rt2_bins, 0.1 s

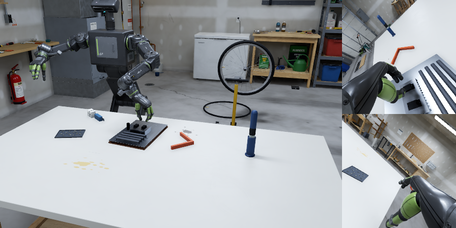R 520 -239 1018, 33 9 -94, 91 24 34, 96, tips 15 -12 123, 23 106 124, 6 99 126, -10 40 66, -21 39 59. L 583 458 859, -2 1 -100, 0 -100 -1, 22, tips 15 -28 124, 24 -65 125, 6 -65 125, -10 -40 66, -21 -39 59. Base. Camera 2001 1032 1476, -89 -27 -36, -29 96 0

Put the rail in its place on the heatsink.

0 128 128 128 128 128 128 0 128 128 128 128 128 128 128 128 128 128 128 128 128 128 128 128 128 128 128 128 128 198 128 128 128 128 128 128 128 128 128 128 128 128 128 128 128 128 128 128
